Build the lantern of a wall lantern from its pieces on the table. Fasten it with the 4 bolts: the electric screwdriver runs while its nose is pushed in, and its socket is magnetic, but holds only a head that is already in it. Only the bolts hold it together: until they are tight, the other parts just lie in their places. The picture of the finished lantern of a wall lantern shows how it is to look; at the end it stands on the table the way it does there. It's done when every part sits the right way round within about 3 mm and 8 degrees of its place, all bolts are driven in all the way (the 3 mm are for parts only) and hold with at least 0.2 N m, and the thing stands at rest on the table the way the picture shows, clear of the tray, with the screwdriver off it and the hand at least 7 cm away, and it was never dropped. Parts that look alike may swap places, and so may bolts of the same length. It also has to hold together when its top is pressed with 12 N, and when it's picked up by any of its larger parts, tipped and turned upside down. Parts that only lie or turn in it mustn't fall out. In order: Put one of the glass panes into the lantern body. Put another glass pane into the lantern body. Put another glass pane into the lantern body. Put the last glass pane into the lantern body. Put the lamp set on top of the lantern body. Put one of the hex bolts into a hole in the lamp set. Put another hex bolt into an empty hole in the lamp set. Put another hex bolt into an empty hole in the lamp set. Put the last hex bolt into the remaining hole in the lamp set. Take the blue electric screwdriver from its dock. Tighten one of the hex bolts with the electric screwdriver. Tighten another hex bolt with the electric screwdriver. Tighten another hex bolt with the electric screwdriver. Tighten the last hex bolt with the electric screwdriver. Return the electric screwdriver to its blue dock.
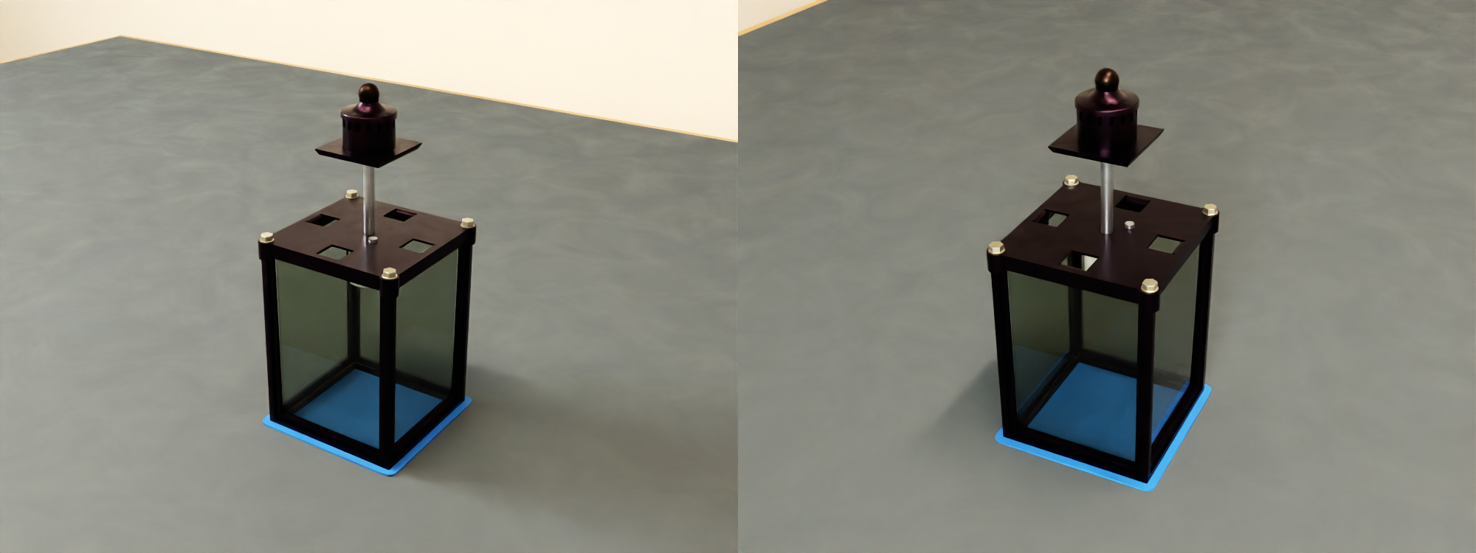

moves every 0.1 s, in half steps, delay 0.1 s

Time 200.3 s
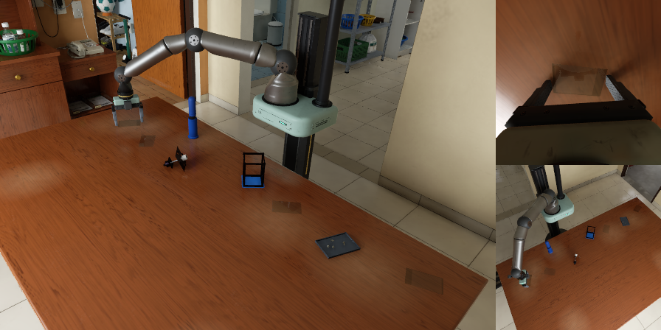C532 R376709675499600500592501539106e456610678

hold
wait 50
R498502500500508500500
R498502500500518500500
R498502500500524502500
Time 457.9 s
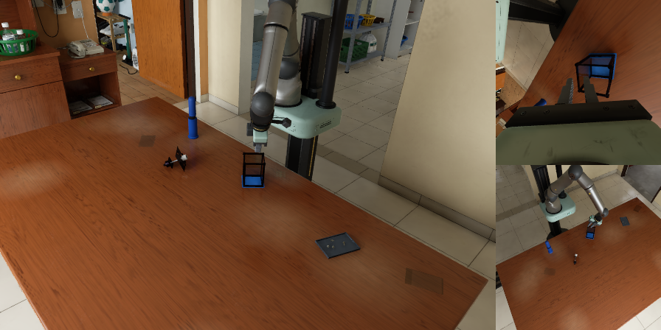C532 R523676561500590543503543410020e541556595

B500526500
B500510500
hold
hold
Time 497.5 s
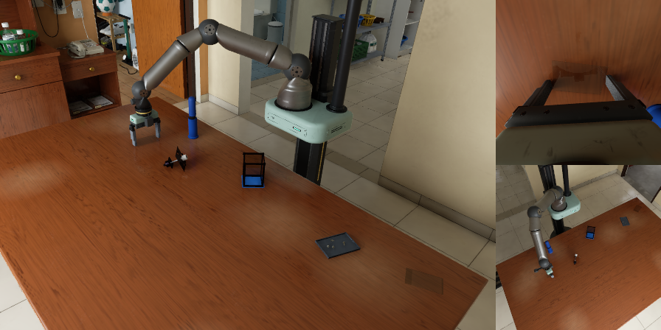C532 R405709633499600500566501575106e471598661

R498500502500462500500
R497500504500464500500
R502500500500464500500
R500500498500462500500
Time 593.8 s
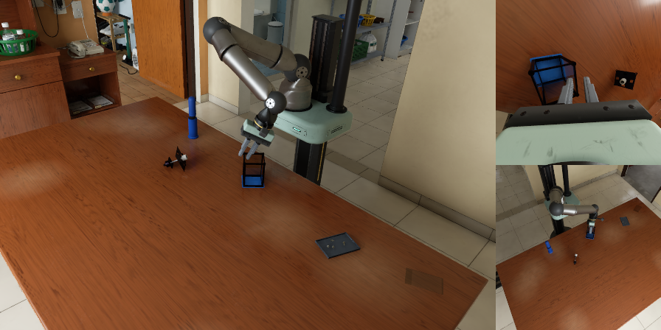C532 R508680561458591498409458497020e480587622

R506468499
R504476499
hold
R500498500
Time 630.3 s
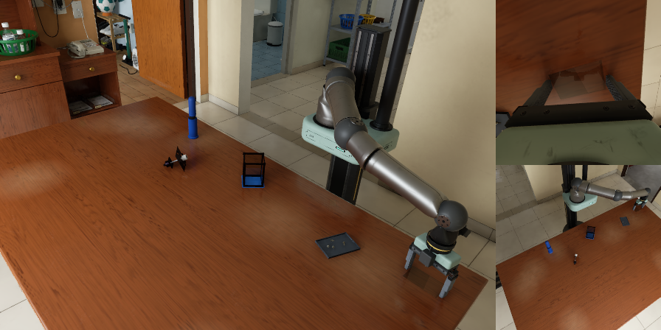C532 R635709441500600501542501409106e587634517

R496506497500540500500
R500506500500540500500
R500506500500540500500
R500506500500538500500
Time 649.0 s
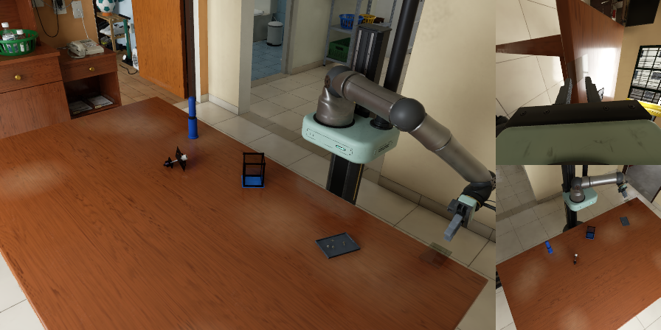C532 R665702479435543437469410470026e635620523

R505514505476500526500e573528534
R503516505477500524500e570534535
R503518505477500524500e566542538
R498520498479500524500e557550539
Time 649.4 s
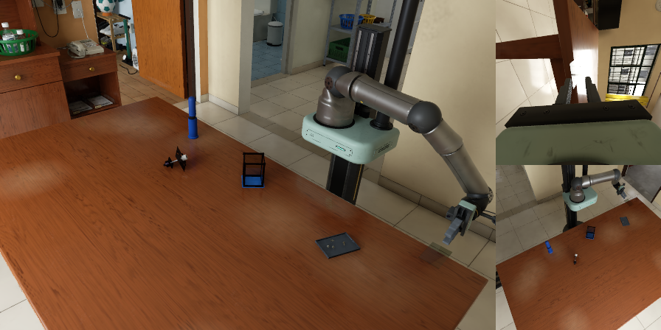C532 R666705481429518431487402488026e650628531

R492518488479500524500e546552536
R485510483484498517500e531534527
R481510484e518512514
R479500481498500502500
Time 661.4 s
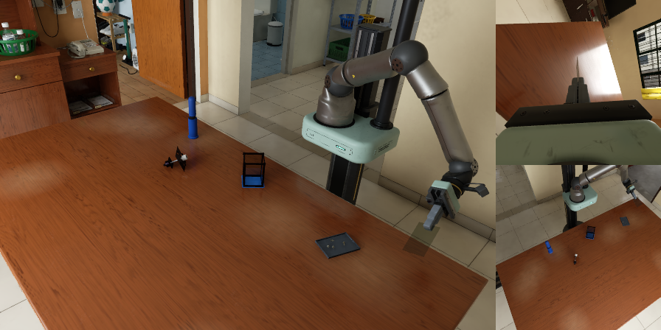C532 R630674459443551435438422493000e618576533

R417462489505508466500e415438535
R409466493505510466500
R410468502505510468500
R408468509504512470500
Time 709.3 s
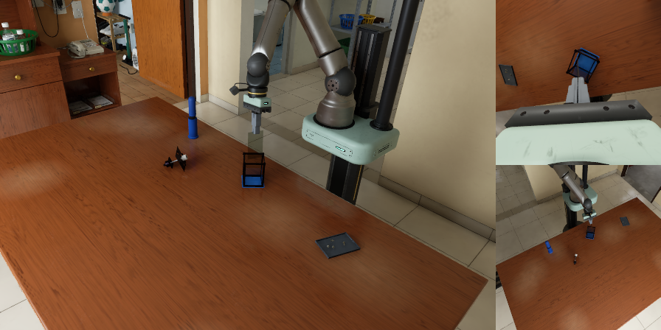C532 R517663564499597477452520585000e550550640

R499542494498518498500
R501540494501524496500
R501536494501530494500
R499534494501532494500
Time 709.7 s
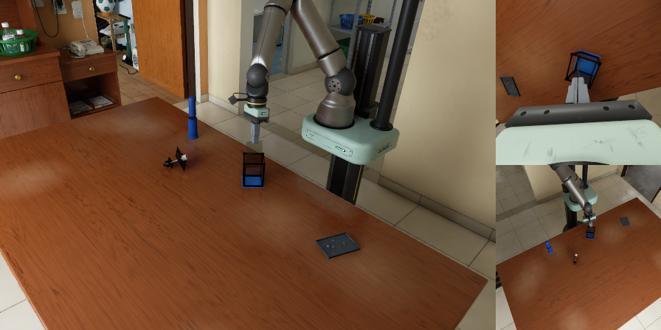C532 R518671562499597477471522593000e545551633

R500536492499532494500
R500534492499532494500
R499534494501530494500
R499530494501522496500
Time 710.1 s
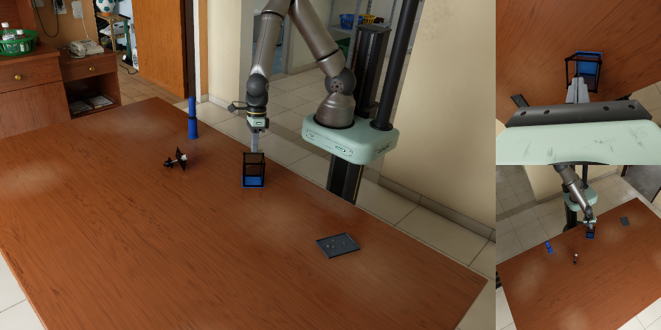C532 R518678561498597478492522597000e541551625

R499526494500512498500
R501522496
R501520496
hold
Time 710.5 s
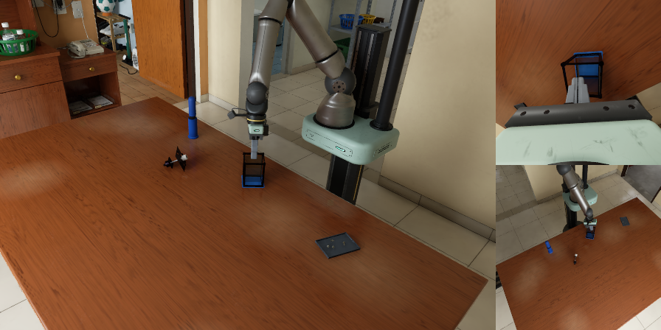C532 R518684559498597478497522597000e538553620

R500502500
hold
hold
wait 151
R501502496
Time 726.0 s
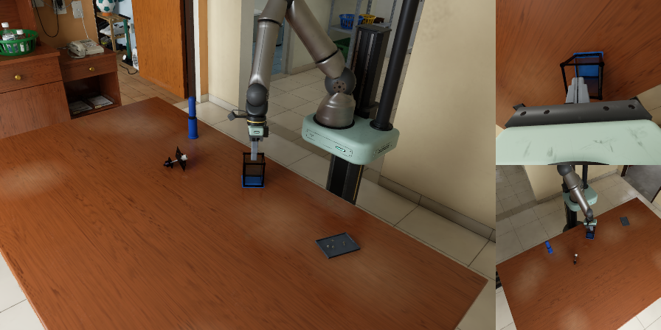C532 R518684559498597478497522597000e538553619

R503502495
R503506496
R500508498
R500510498
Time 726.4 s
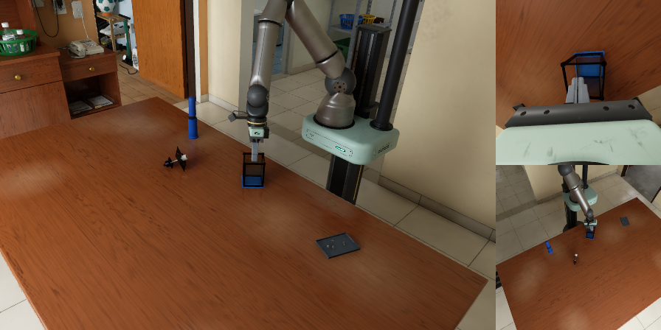C532 R518685559498598478497522598000e537554618

R500510500
R500500500
hold
hold
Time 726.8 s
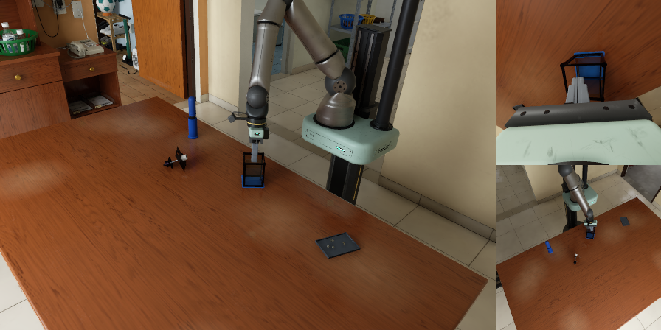C532 R518686559498597478497522597000e537554618

hold
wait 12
R500500498
R499500496
R499500496
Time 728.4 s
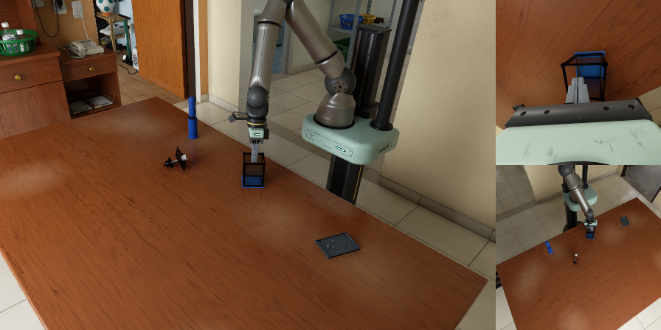C532 R518685558498597478497522597000e537554617

hold
R500502498
R500504500
hold
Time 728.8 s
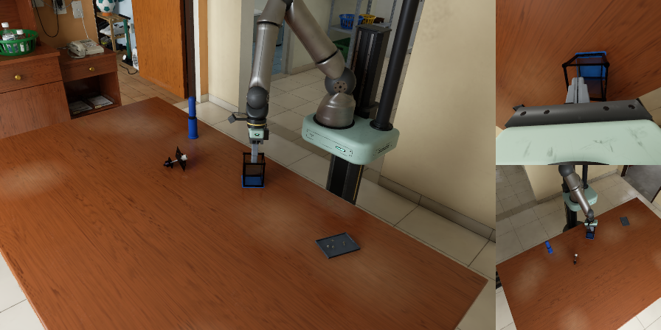C532 R518686558498598478497522598000e537554617

R500502502
hold
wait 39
R500500500
R502498502
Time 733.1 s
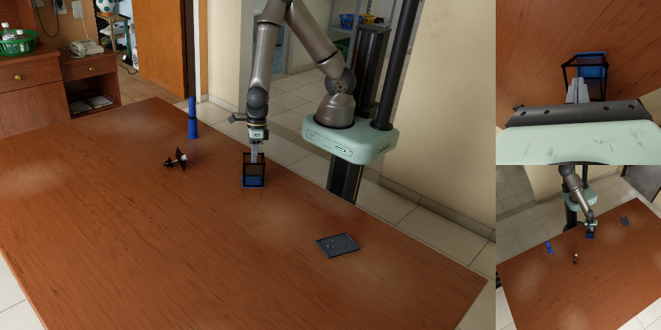C532 R518686558498597478497522597000e537554617

hold
hold
hold
hold
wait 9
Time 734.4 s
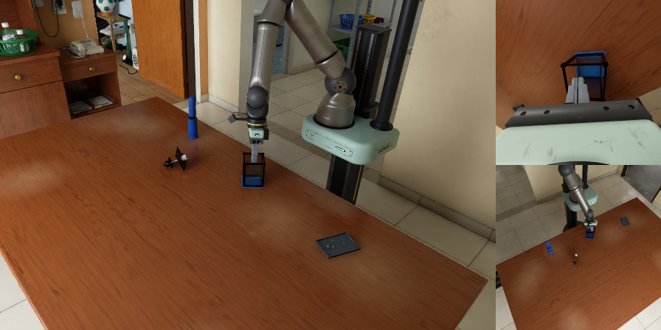C532 R518686558498597478497522597000e537554617

hold
R498500498
hold
hold
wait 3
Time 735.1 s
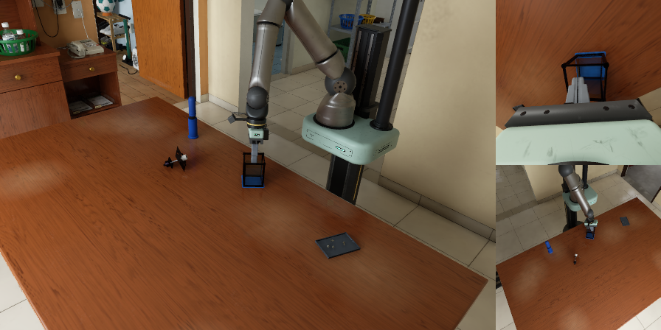C532 R518686558498597478497522597000e537554617

hold
hold
hold
hold
hold
hold
hold
hold
hold
hold
hold
R502500502
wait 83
R500500500500500500514
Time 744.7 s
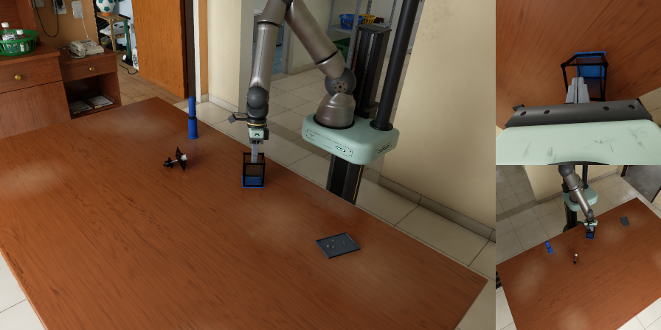C532 R518686558498597478497522597000e537554617

R500500500500500500509
hold
hold
R500500500496500499512
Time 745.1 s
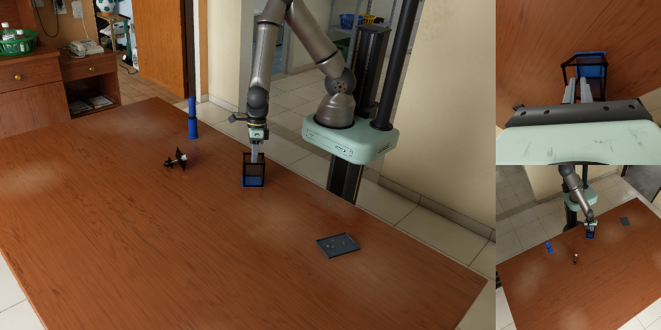C532 R518686558498597478497522597008e537554617

R500502500486500497500
R498500500477498495500
R498494498472498496500
R499488494474500499500
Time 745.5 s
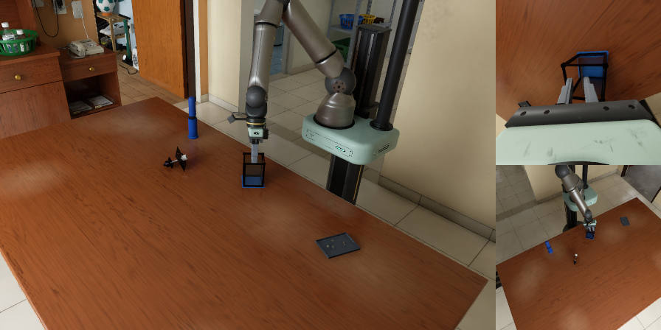C532 R518686558501593463497537593020e534559630

R502488482
R501492476
R499496475498500500500
R500498482
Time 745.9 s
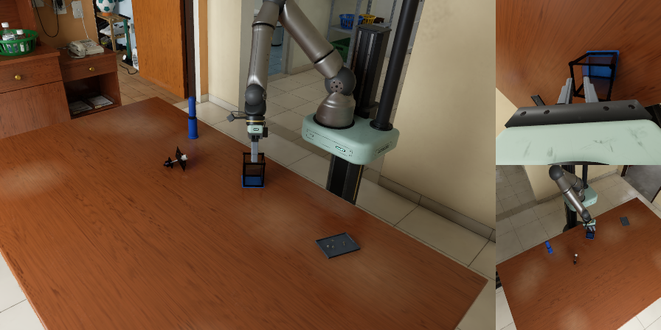C532 R518684554501591458498542591020e533560632

R500500490500500500500
hold
hold
hold
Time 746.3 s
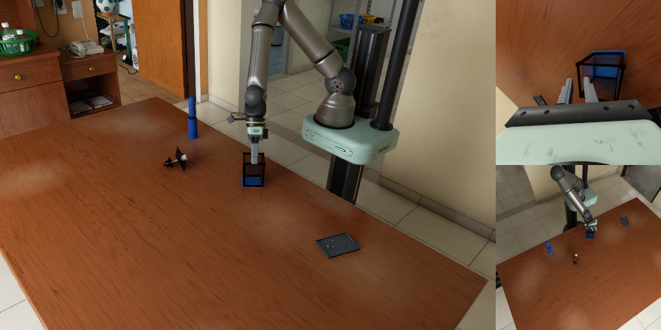C532 R518684552501590457498543590020e533560631

hold
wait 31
R501500496
R501498494
R499498494
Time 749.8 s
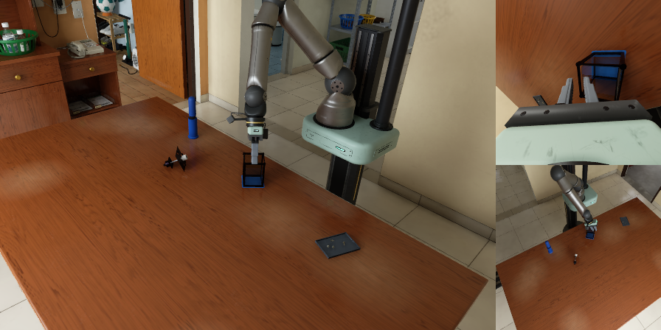C532 R518684552501590457498543590020e533560630

R499500496
R500500498
hold
hold
hold
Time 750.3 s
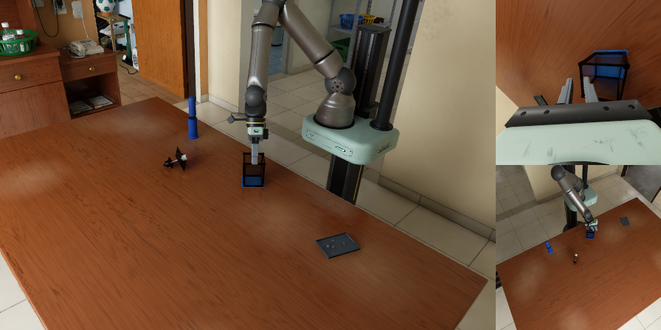C532 R518683551501590457498543590020e533560629

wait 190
R499496506
R500490510
R500478508
R501468504
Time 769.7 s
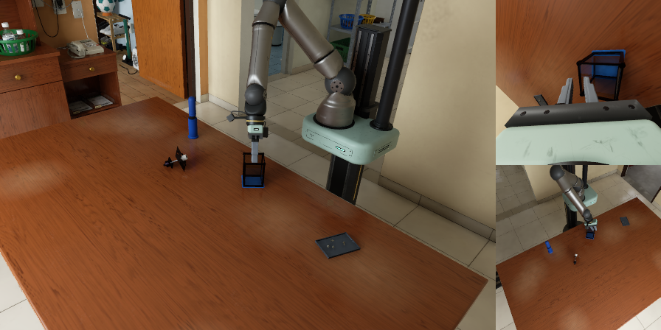C532 R518681552501590457498543590020e534559633

R501468504
R501474504
hold
hold
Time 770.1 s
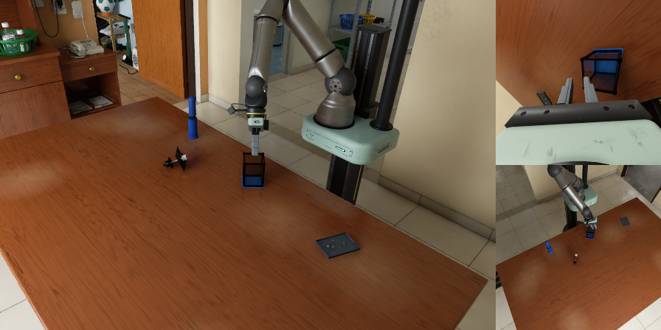C532 R518675553501590457498543590020e538558637

hold
R500500500
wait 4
B500494500
B500482500
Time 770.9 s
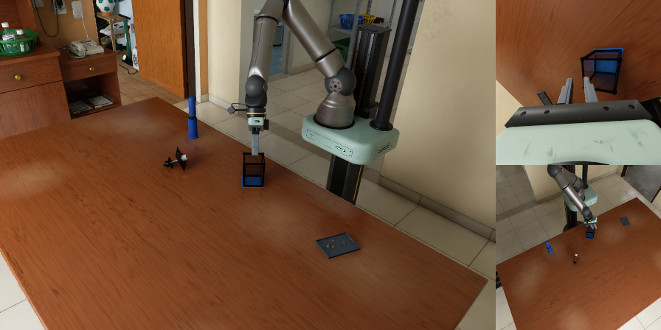C532 R518676553501590457498543590020e537558638

B501467500
B501454500
B500447500
B500446500
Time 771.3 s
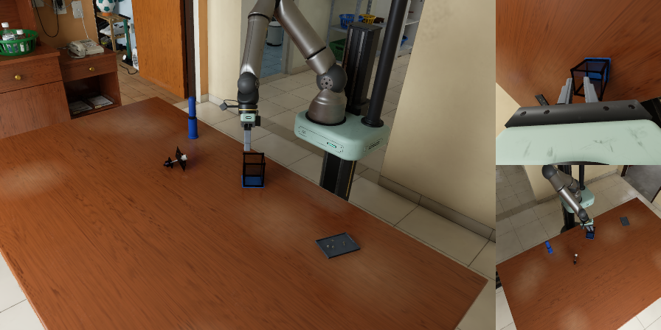C532 R507676565501590457498543590020e525558651

B501452500
B501462500
B500476500
B500491500
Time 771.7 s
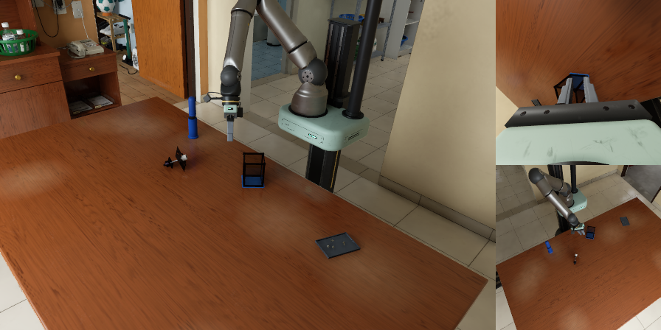C532 R493676581501590457498543590020e513558664

hold
hold
hold
hold
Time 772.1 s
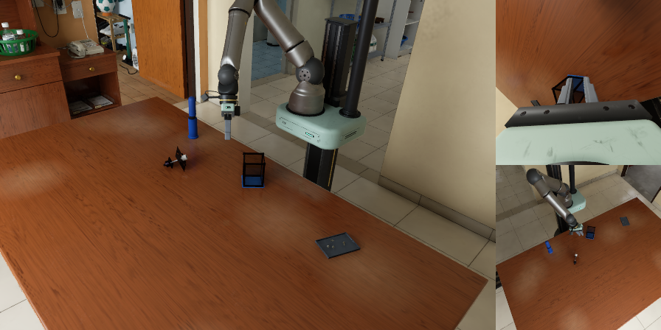C532 R493676580501590457498543590020e513558664

hold
hold
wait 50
R498498498498500502540
R488490489488500508540
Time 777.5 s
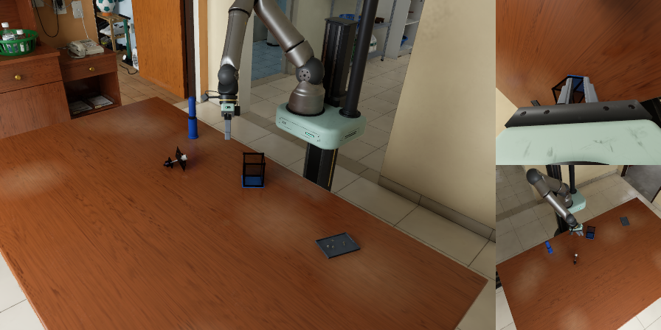C532 R493675580500590457497543590035e513558664

R476482479478502516529
R469476473473502521500
R467474471471500522500
R468472475473496523500
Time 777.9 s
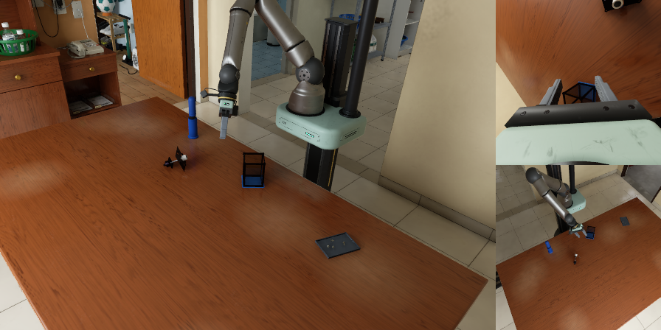C532 R486670574486577438489561579064e514557666

R472472476475494523500
R474472476474492525500
R478472479476488528500
R479470481480486528500
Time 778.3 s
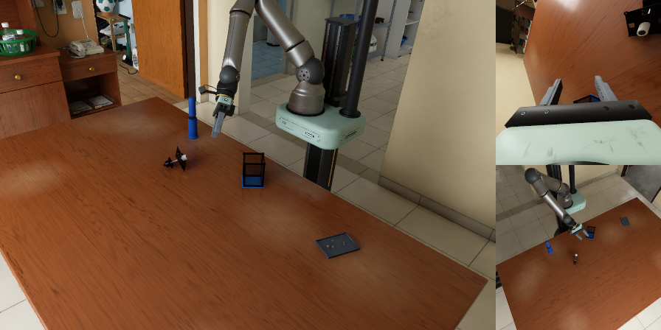C532 R481665569479563426473569567064e513559668

R479468481480486526500
R479470481482484527500e486526526
R481472484484482529500
R481474486488482530500
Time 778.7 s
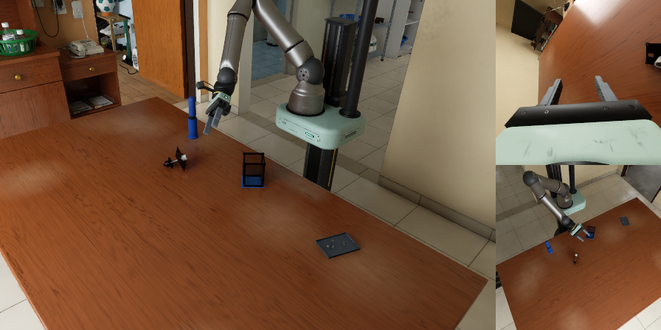C532 R476658565477548415450569552064e511563672

R480478488490482529500
R484482490494480529500e484532527
R483486492498478530500
R483486494500478529500
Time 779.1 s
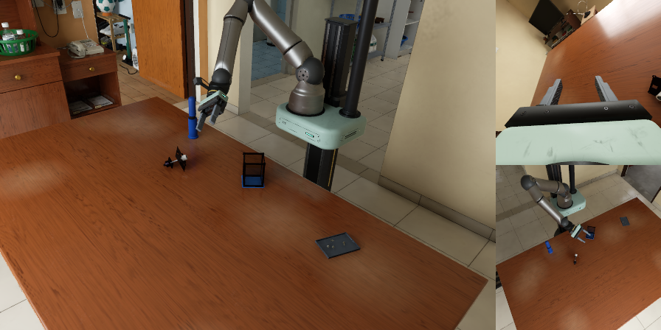C532 R472654563481539410428557540064e508570678

R485486493500478529500
R487490495500478529500
R484492497500476529500
R484494497500476529500
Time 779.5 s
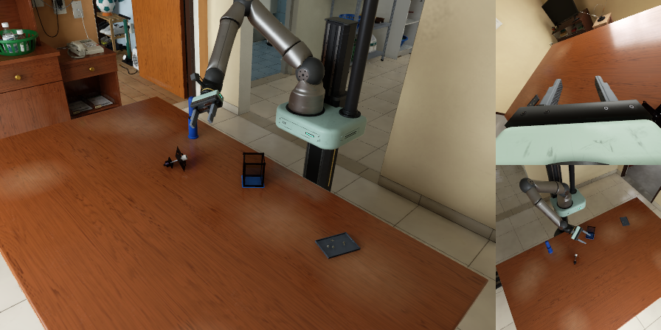C532 R468652562489535407412539526064e506572678

R487496495500476529500
R486498497501476527500
R488500499502476527500
R487502501502476527500
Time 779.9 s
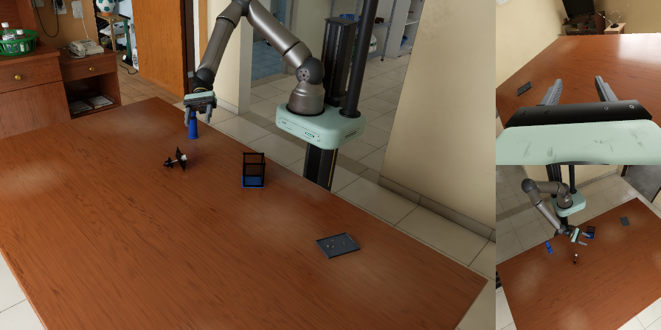C532 R465651561499535406402518508064e504571673

R487504503505476526500
R485506503505474526500
R487508501505474526500
R487512505505474524500
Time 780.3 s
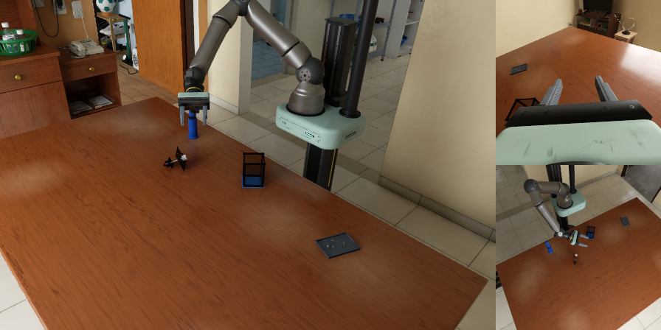C532 R462652562511539409401496486064e502570668

R488514510507474524500
R488516510508472522500
R488516508510472522500
R486520509510472520500
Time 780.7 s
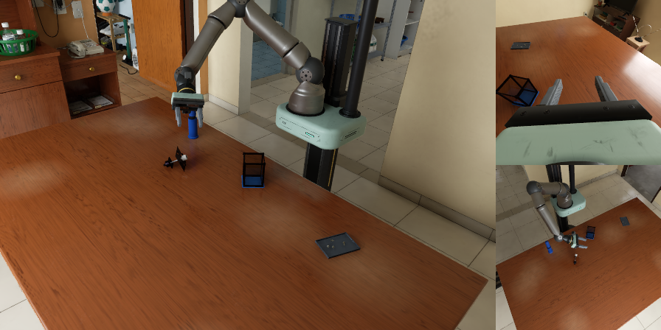C532 R459655564521547414407482467064e500571662

R485520513510472520500
R483524515512472521500
R485524515512472519500
R485526515515472517500
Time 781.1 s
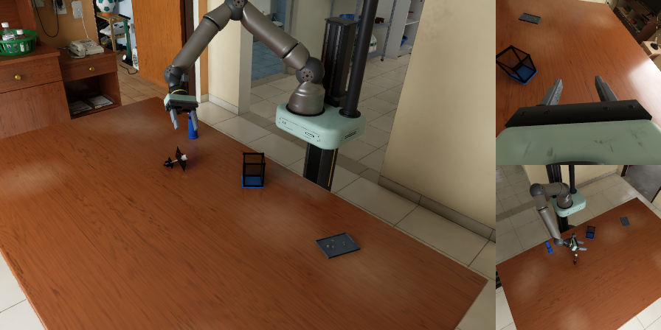C532 R455661567532559426422472444064e496573656

R484526517515472517500
R483528521515472517500
R481530525517470516500
R479528524518470514500
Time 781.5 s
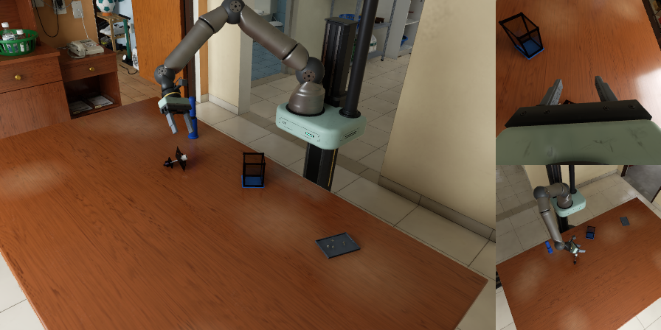C532 R451666571538570440438471427064e494575648

R479528522518472514500
R476532526520472512500
R474534527520470510500
R472534527520470510500
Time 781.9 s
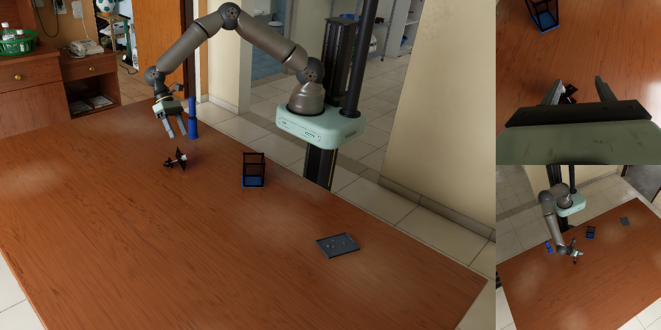C532 R445674577543582463462479410064e490580640

R470534526518470510500
R463540521519470506500
R456548515518470504500
R453552509516468501500
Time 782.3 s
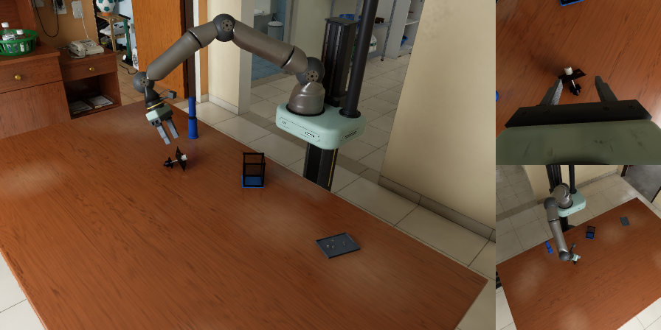C532 R436683581546588485485491402064e485591630

R456552507516468501500
R463546502514472501500
R474534499510478500500
R486520499
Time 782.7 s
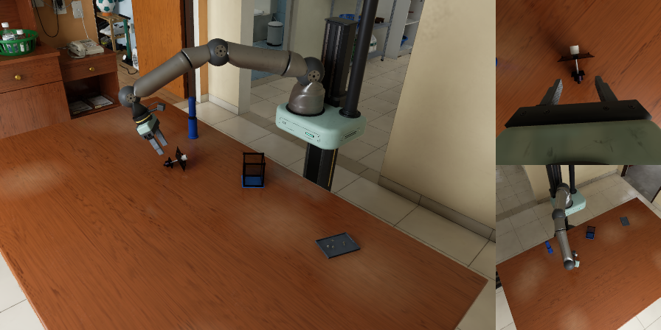C532 R429692582547588502504500400064e481610618

R496508499502498500500
hold
hold
hold
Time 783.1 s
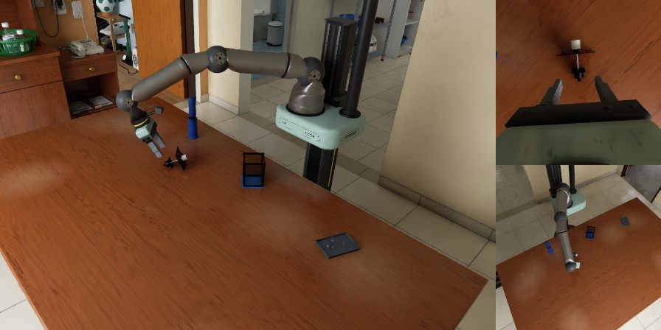C532 R429692582547588502504500400064e481612617

R500498500
hold
hold
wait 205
R500502500500498500492
